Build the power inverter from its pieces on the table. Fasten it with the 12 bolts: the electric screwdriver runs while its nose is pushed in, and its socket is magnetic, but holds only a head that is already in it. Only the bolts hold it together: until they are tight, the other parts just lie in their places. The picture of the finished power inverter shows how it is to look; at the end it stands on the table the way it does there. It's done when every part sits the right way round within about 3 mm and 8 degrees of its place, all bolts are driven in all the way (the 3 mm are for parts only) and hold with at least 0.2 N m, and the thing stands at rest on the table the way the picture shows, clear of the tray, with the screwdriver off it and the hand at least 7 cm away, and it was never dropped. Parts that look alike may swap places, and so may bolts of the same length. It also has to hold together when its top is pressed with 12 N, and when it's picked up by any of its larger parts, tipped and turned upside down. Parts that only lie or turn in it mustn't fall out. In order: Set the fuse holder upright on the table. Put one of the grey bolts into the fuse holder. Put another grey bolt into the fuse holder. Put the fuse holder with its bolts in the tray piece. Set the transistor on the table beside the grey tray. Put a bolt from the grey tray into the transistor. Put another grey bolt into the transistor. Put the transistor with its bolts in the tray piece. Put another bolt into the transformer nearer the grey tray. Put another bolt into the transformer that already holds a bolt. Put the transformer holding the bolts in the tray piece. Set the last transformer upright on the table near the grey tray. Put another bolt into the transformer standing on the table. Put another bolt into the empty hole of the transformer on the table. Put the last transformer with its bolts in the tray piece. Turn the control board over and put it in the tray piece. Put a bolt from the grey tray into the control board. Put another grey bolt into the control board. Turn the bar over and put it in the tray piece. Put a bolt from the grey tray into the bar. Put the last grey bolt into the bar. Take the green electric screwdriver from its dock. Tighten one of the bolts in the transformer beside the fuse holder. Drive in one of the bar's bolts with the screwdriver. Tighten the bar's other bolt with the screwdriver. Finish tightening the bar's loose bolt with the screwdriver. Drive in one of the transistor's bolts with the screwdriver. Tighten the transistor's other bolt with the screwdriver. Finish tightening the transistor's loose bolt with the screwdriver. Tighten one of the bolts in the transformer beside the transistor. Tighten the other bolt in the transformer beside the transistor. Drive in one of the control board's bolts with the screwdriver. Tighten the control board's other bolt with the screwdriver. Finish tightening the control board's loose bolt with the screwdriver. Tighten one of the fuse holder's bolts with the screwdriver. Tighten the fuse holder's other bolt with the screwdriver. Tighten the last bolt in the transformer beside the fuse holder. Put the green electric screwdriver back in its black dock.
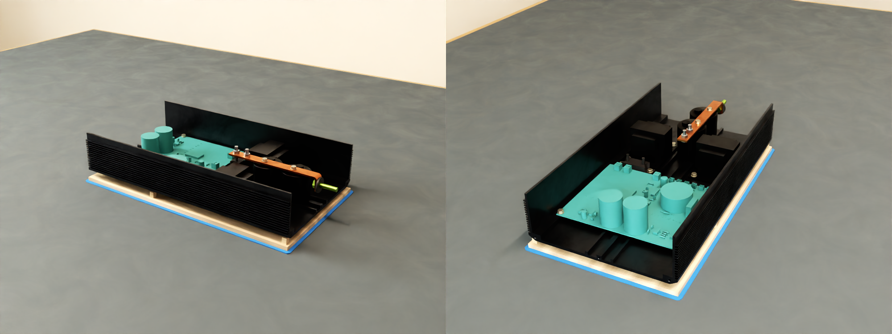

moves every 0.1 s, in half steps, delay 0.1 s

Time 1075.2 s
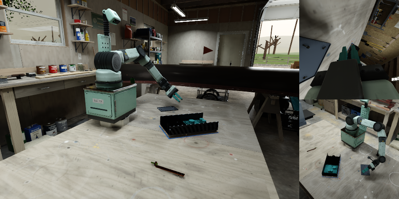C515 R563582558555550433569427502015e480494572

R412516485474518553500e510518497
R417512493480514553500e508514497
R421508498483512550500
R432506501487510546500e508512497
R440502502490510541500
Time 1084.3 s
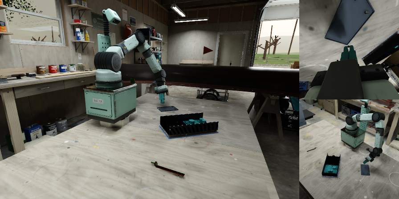C515 R529586556510592462585472455006e479465562

R504510500544522483500
R502514500545524485500
R502518502543524487500
R502522504543524489500
R502524502539520492500
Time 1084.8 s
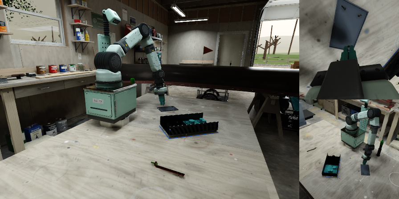C515 R530590556519598498568485428006e492456549

R500526502536516494500
R500528502528514497500
R502524504518510498500
R502518502512504499500
R500510500
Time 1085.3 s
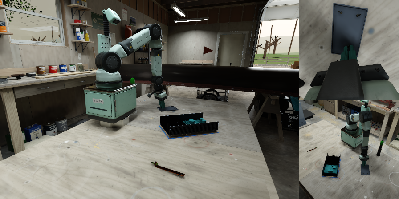C515 R531596556524596517559500419006e508460535

R500504500
hold
hold
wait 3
R500504498
R500508498
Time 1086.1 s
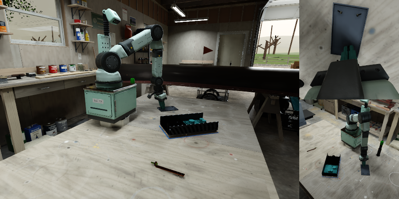C515 R531597556524596518559500419006e509461535

R500508498
R500506500500502500500
R500500500500500500500
hold
hold
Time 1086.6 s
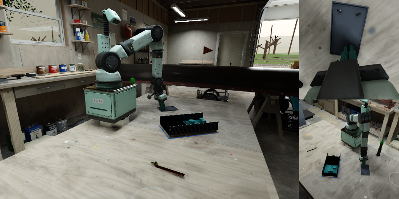C515 R531598556524595518559500419006e510461535

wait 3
R500500500500500500515
R500500500500502500505
hold
hold
R500500500498500502500
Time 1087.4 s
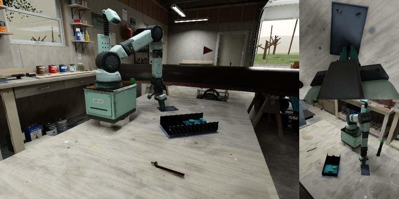C515 R531598556524595518558500419011e510461535

R500500500497500506500
R500500500493500511500
R502498500489500513500
R500496500488500517500
R500494500486500520500
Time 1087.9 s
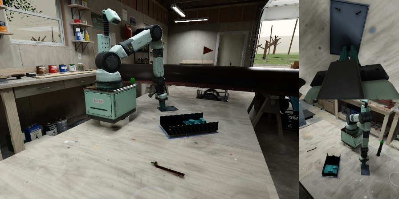C515 R531598556514599510558501419011e507461537

R500496500486500518500
R500498500488500515500
R500500498489500513500
R500500498493500509500
hold
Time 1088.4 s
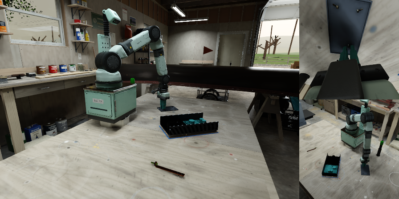C515 R531597556501600501558500419011e505462541

R500500500
hold
hold
hold
R500498502
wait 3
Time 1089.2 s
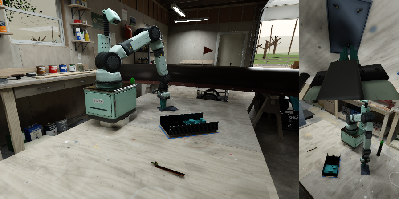C515 R531597556500600500558500419011e505462541

hold
hold
hold
R502500502
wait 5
R500500500500500500489
hold
hold
hold
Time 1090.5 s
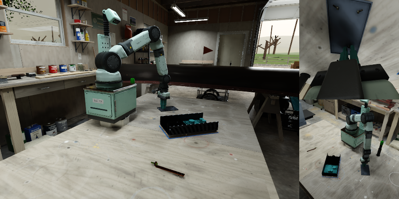C515 R531597556500600500558500419005e505462541

hold
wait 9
R500496500
R500490500
R502482498500502500500
R507468491500506500500
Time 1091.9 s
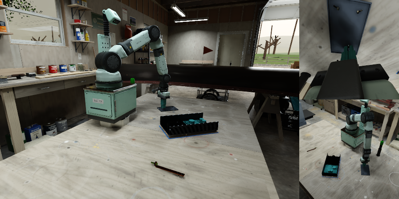C515 R531595556500600500558500418004e504460541

R512456481500512500500
R519444468500518500500
R529442453500526500500
R540442439500536500500
R545446431500542502500
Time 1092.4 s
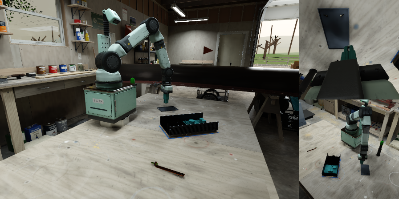C515 R538580546501600501539500408004e502449532

R548456422500546502500
R553468418498550500500
R553478418498552500500
R555484414500552500500
R553492412500552500500
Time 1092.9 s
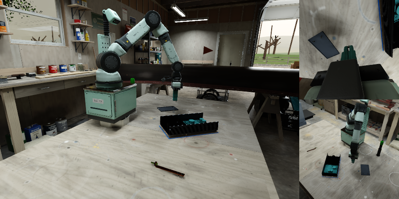C515 R552572523500600500493500400004e506446520

R557496409500554498500
R559500409500554498500e531524474
R559504411500552500500
R560504407498554500500
R556506407498552500500
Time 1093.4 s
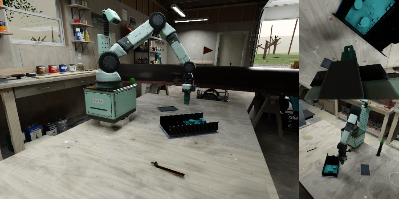C515 R568572498500600500445500417004e515452512

R554508408500552500500
R553512410500552498500
R557514409500552498500
R555518416500548500500
R550526422500544500500
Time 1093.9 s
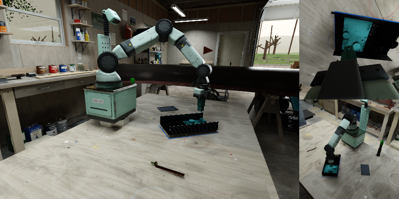C515 R583575474499600500412500453004e526465501

R541532437500536498500
R529530455500528498500
R519524472498518500500
R511518487498510500500
R504512498
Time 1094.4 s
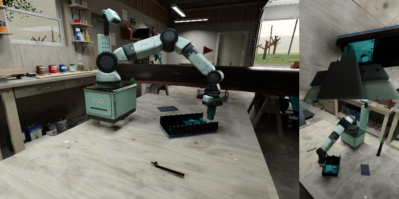C515 R590582463499600500403499474004e532477495

hold
hold
hold
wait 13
R500508502
R500516504
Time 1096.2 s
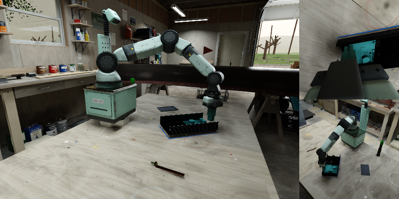C515 R590583463500600499403499474004e532477495

R498526504
R498534504
R500534502
R500526502
R500516500
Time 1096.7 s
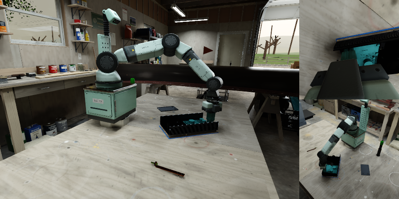C515 R590591464499600499403499474004e533483494

R502508498
hold
R500502498
hold
hold
hold
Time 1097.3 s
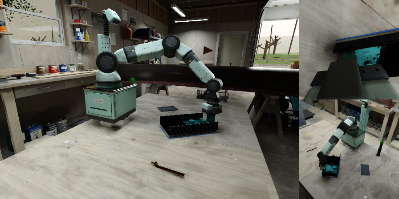C515 R590592463500600499403500474004e534483494

R500502500
R500504498
R500506498
R500508498
hold
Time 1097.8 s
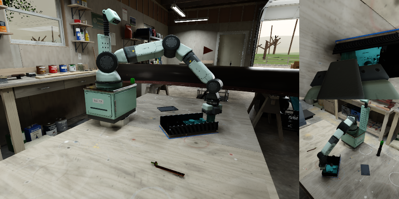C515 R590593463500600499403499474004e534484494

R500502500
R500504500
R500506500
R500506502
hold
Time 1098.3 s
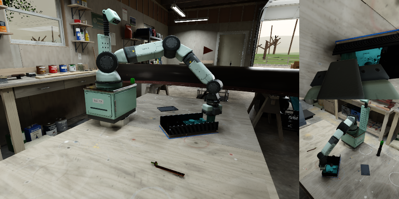C515 R590593463500600499403499474004e534485493

R500508500502500500500
R498506500
hold
hold
Re500496482
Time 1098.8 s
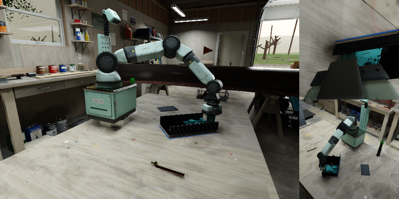C515 R590594463500600500403500474004e534484493

hold
hold
R498504500
hold
hold
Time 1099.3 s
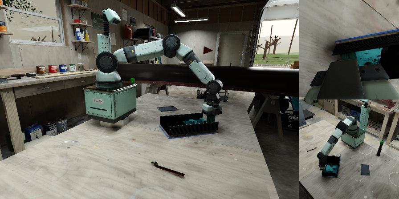C515 R590594463500600500403500474004e534483491

R498506500
hold
hold
R498504500
hold
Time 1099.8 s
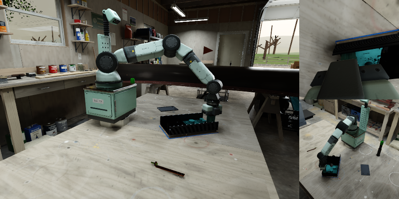C515 R590594463500600500403500474004e534483491

R500506500
hold
hold
R498504502
hold
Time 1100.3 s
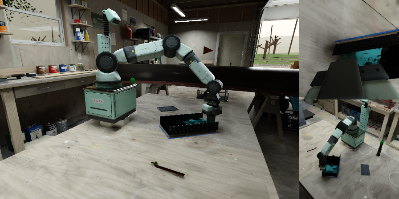C515 R590594463500600500403500474004e534483491

R498504500
hold
R498506500
hold
R498506498
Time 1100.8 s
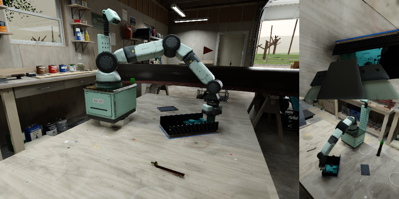C515 R590594463500600500403500474004e534483491

hold
R500504500
hold
hold
R498506500
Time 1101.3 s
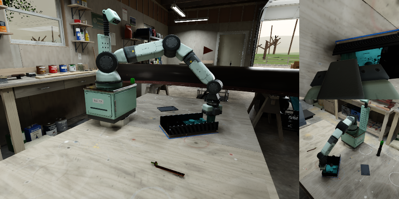C515 R590594463500600500403500474004e534484491

hold
R498504500
hold
hold
hold
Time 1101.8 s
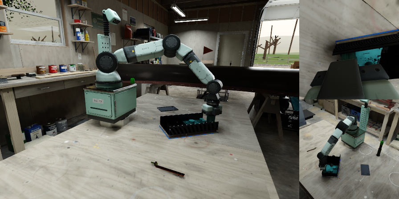C515 R590594463500600500403500474004e534483491

hold
hold
hold
R498504500500500500514
R498502500500500500505
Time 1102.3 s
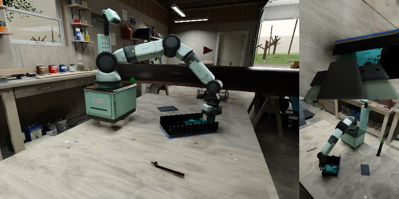C515 R590594463500600500403500474004e534483491

hold
hold
hold
R500496502
R500488502500500500503
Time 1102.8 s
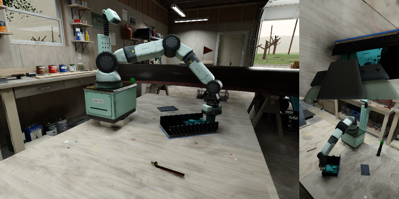C515 R590594463500600500403500474009e534483491

R500474500
R500464498500500500507
R500466498
R500474500
R500486502
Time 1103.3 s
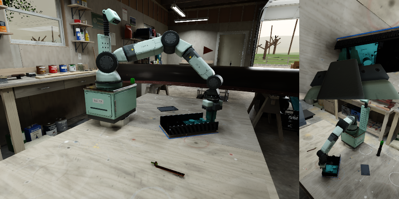C515 R590586463500600500403500474016e532478492

R500496502
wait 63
R500498500
R500490500
R500480498500500500504
R497468494
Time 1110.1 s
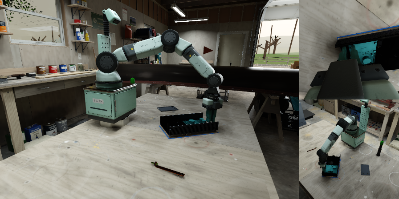C515 R590584463500600500403500474016e531476492

R493458489500496500500
R481454476500488500500
R465458459500482502507
R452474447500476502500
R443486436500470500507
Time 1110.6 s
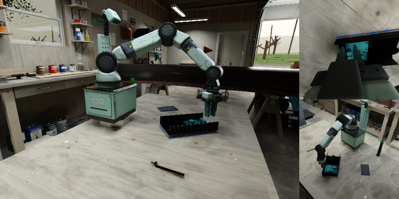C515 R584573456500600500406500465027e527465487

R438494426500464500500
R437498422500462500508
R437500420500464500500
R433500417500462500507
R431500419500462500500
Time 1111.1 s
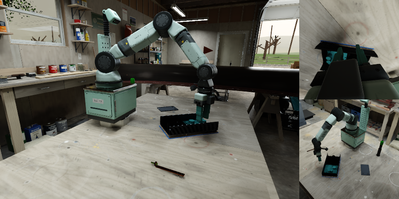C515 R567572436500600500424500436048e520456470

R431500419500462502507e471484439
R430500415500462502500
R430498411500462500508
R432496411500462500500
R432496415500462500507
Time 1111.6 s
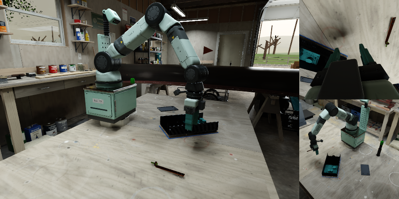C515 R550572415500600500448500414064e513453455

R431498421500462500500
R431500423500462500505
R434502425500464500500
R431502423500464500500
R441498434500468500500
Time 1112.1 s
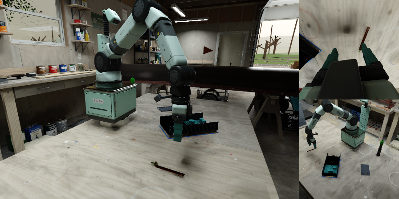C515 R529572391500600500485500401076e497453434

R452494445500476500500
R466494461500482500500e482502482
R479496476500488500505
R491498489
hold
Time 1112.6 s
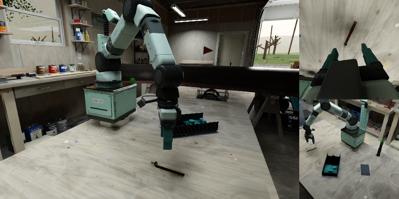C515 R520571380501600501504501400076e492453429

hold
R500502500498500500497
hold
hold
hold
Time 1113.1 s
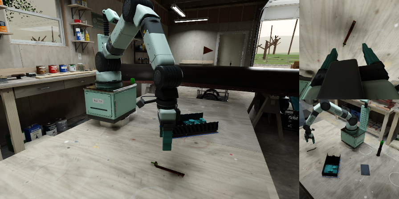C515 R519571379500600500504500400078e492453429

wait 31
R500500500500498500503
R498502500500494500500
R496504502502490500493
R492508505502482498500
R489514507500472496483
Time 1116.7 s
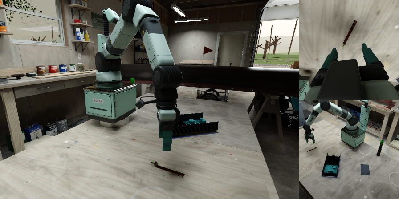C515 R518572380501600501512501401071e490453427

R485518510499462494500
R481522510499454492491
R477524511499450492500
R475526511499448492492
R475526511497448492500
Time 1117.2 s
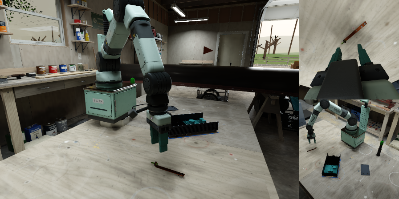C515 R513578383507600501552498415044e481454421

R475526513497450492495
R479528512497454494500
R485530508497462494500
R490530505497470494500
R492524505498480496500
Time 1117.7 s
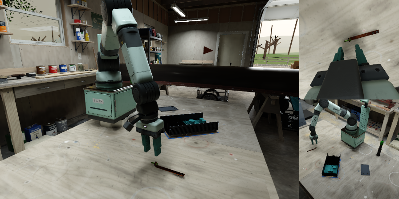C515 R508586385512599502581491442039e472457414

R496516502500490498500
R498510500500496500503
R500506500
R500502500500500500497
R500500500
